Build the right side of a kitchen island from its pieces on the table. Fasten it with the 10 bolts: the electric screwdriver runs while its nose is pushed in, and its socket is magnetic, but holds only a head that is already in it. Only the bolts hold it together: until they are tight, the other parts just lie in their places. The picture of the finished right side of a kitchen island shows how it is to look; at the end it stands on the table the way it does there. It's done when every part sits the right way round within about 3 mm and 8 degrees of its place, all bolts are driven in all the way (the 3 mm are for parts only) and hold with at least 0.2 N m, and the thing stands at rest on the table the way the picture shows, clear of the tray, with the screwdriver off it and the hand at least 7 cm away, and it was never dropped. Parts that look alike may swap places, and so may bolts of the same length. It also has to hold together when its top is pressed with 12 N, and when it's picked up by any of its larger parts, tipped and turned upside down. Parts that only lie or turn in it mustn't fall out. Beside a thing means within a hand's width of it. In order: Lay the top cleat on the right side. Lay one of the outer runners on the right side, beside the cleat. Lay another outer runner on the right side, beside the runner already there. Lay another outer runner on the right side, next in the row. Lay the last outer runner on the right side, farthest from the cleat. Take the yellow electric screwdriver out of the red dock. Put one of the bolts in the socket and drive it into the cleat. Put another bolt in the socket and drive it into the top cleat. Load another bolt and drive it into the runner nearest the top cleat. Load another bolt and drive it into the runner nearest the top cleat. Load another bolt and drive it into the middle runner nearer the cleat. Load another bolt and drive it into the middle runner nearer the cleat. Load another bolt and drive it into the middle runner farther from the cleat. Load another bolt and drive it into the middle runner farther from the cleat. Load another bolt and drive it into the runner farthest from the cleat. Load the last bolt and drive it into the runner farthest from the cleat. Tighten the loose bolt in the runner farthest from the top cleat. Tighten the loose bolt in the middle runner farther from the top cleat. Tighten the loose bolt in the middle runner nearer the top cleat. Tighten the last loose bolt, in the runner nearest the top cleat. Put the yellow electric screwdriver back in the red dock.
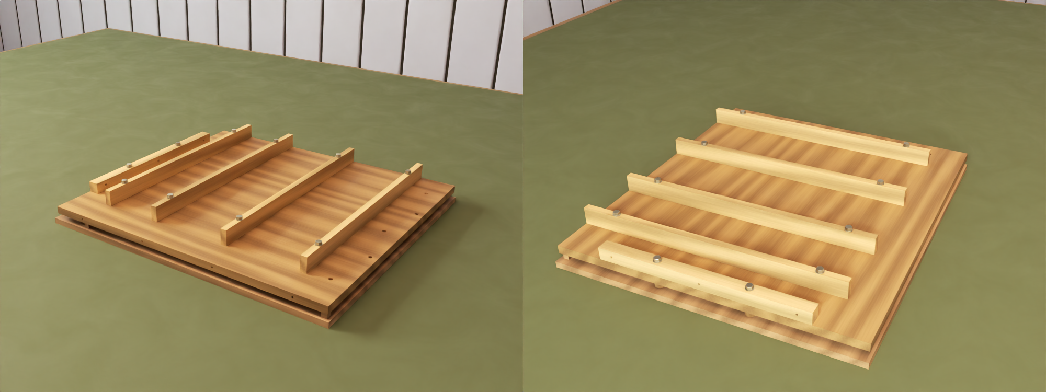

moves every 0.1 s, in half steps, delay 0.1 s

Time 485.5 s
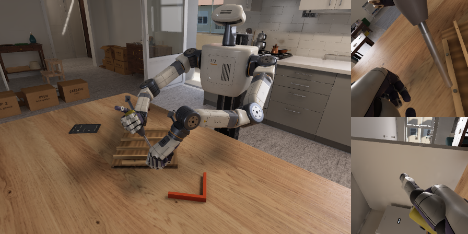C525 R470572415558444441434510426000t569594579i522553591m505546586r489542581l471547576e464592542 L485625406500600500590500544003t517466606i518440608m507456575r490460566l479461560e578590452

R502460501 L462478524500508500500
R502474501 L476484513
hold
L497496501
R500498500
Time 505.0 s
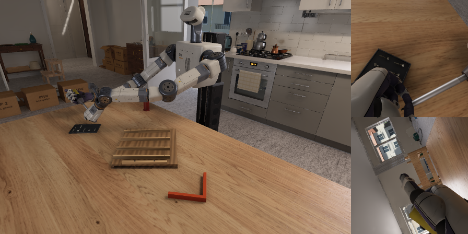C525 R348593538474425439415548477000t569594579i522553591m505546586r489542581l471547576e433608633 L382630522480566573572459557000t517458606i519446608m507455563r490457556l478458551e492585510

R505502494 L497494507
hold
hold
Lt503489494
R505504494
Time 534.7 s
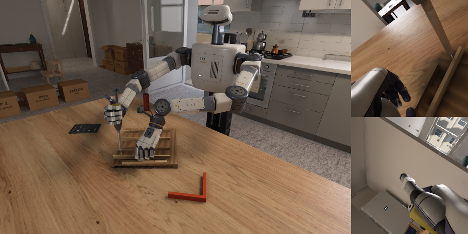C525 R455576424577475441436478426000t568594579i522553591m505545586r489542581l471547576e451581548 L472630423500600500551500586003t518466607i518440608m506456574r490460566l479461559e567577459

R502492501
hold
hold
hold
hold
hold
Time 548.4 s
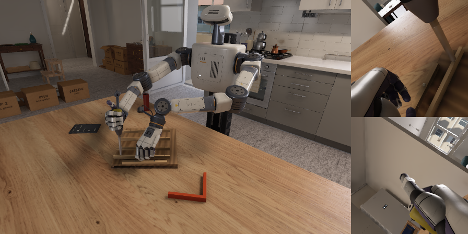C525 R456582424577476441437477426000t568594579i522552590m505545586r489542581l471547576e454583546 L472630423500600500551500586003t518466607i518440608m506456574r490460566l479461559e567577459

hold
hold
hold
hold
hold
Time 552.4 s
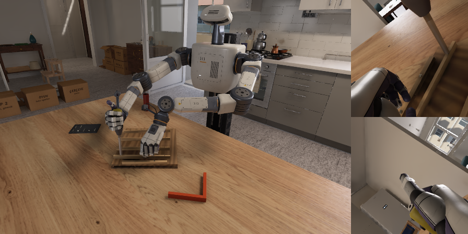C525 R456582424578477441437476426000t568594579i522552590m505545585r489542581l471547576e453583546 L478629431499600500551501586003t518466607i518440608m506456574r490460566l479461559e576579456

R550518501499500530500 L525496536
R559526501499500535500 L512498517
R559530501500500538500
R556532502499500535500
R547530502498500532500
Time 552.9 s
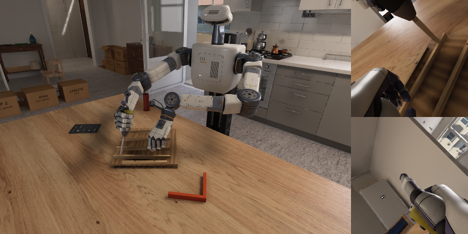C525 R469587424581498442446460426000t569594579i522552590m505545585r489542581l471547576e452584548 L482629438500600500551500586003t518466607i518440608m506456574r490460566l479461559e579579454

R537526502500500524500
R524518500501500516500
R511508501500500509500
R504500500
R500494500
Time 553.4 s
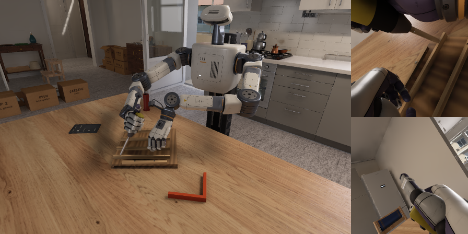C525 R476591424580512441453451426000t569594579i522552590m505545585r489542581l471547576e452585549 L482629437500600500551500586003t518466607i518440608m506456574r490460566l479461559e579579454

R500490500
hold
hold
hold
hold
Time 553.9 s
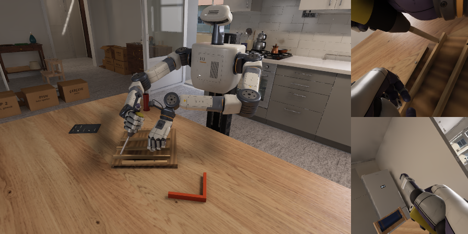C525 R476590424580511441453452426000t568594579i522552590m505545585r489542581l471547576e451585549 L482629437500600500551500586003t518466607i518440608m506456574r490460566l479461559e579579454

R500498500
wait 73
R500490500501500503500 L502498496
R499468502501500507500e488474503 L504494482500504500500
R496460500499502517500 L509490462500508500500
R493478497497506534500 L511482443500512500500
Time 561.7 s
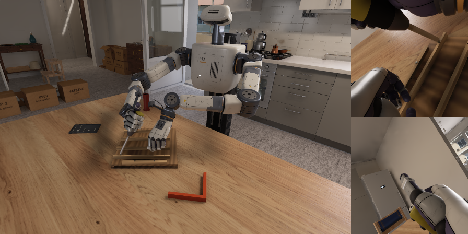C525 R475587424580512441454451426000t568594579i522552590m505545585r489542581l471547576e450581550 L482628435500600500552500585003t518466607i518440608m506456574r490460566l479461559e580578454

R492514494497508549500 L514480432500516500500
R489532490497508558500 L516478423500518500500
R489538490496508560500 L518480422500516500500
R490540493496510562500 L516480428499516502500
R491538496496510562500 L511482439499514502500
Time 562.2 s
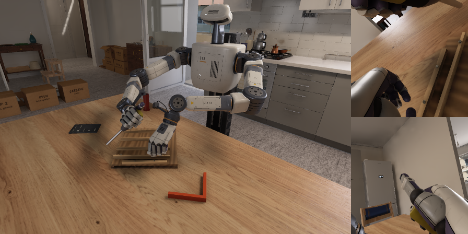C525 R473593422565541436473433431000t568594579i522552590m505545585r489542581l471547576e449579549 L486624418500600500563500578003t518466607i518440608m506456574r490460566l479461559e584574452

R486536498496510560500 L508486453499510502500
R482532496496508560500 L505490469500506500500
R477528494496508562500 L505496485
R474526495496506562500
R471524496496506562500
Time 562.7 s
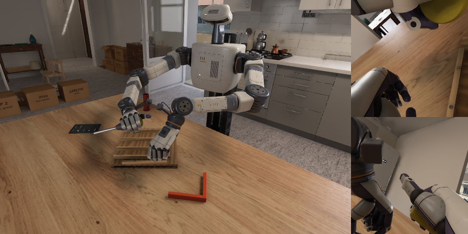C525 R467602421533562429505424435000t568594579i522552590m505545585r489542581l471547576e449578550 L488621410500600500568500574003t518466607i518440608m506456574r490460566l479461559e584573451

R469522496496506562500
R468518494494506561500
R468516494494506561500
R469512495495506559500
R469506496495506559500
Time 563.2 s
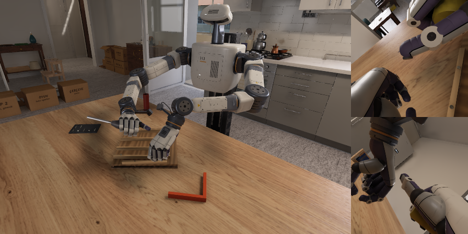C525 R458608419496566425538432438000t568594579i522552590m505545585r489542581l471547576e449578550 L488621410500600500568500574003t518466607i518440608m506456574r490460566l479461559e584573451

R468500498495506559500
R466500497495506559500
R464498497495506559500
R457496498495510557500
R440490501494520550500
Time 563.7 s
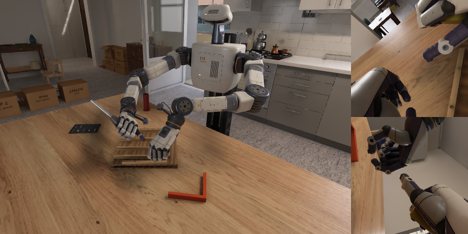C525 R449608418463552423564454438000t568594579i522552590m505545585r489542581l471547576e449579550 L488621410500600500568500574003t518466607i518440608m506456574r490460566l479461559e584573451

R425482505491532542500
R412476510490542535500
R417470512490542535500
R435474512498532543500
R457480511505518551500
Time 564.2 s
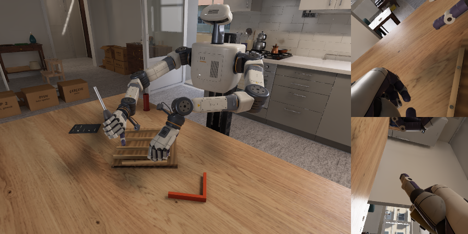C525 R429602420429528436557471423000t568594579i522552590m505545585r489542581l471547576e450583551 L488621410500600500568500574003t518466607i518440608m506456574r490460566l479461559e584573451

R468484512511510558500
R472486513513506559500
R474486514513506559500
R474484512513504557500
R477482511513506557500
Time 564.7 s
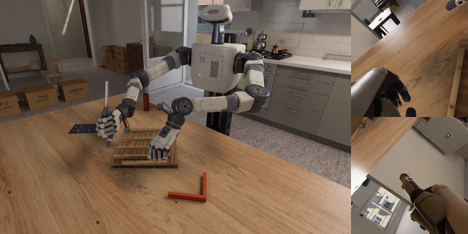C525 R421598423418495443557505418000t568594579i522552590m505545585r489542581l471547576e449580551 L488621410500600500568500574003t518466607i518440608m506456574r490460566l479461559e584573451

R478480510513506557500
R482480509514506555500
R484480510514506555500
R486476511513506557500
R488478512513508557500
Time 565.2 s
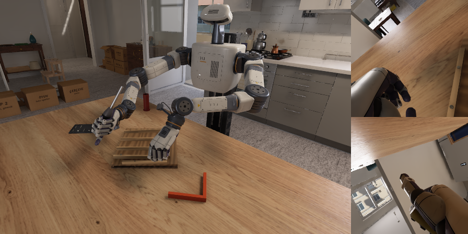C525 R417592425426463444542538418000t568594579i522552590m505545585r489542581l471547576e447577551 L488621410500600500568500574003t518466607i518440608m506456574r490460566l479461559e584573451

R489478510513508557500
R491480509514508555500
R494480508513508557500
R498480508514508555500
R503480508513508557500
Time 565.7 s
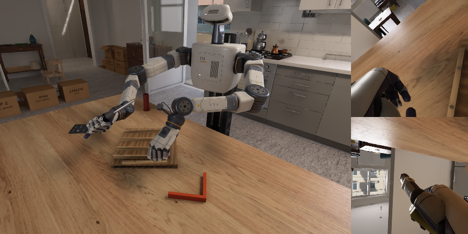C525 R415586428447437443512561421000t568594579i522552590m505545585r489542581l471547576e446575551 L488621410500600500568500574003t518466607i518440608m506456574r490460566l479461559e584573451

R503478508513508557500e495482497
R505480509512508556500
R505478509512508556500 L500498500
R506480507512508554500
R504480506510508549500
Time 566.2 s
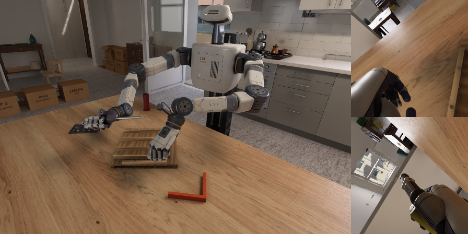C525 R418581430477424439476565428000t568594579i522552590m505545585r489542581l471547576e445571551 L488621410500600500568500574003t518466607i518440608m506456574r490460566l479461559e584573451

R504486506509506537500
R503488503506504525500
hold
hold
hold
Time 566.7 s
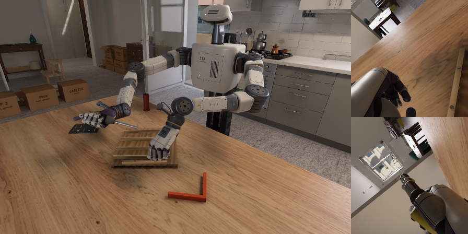C525 R419579430494424435458561433000t568594579i522552590m505545585r489542581l471547576e445570552 L488621410500600500568500574003t518466607i518440608m506456574r490460566l479461559e584573451

hold
R502498501500500500500
hold
B500496497
B498484489
B494468478
B492455469
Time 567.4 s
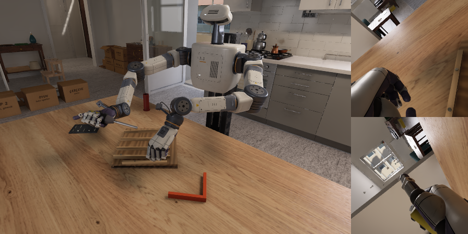C525 R415579435493424435456561434000t568594579i522552590m505545585r489542581l471547576e440570560 L482622413499600501569500572003t518466607i518440608m506456574r490460566l479461559e576573455

B493451467
B495455470
B497469480
R509496491 B499486490
B500489492
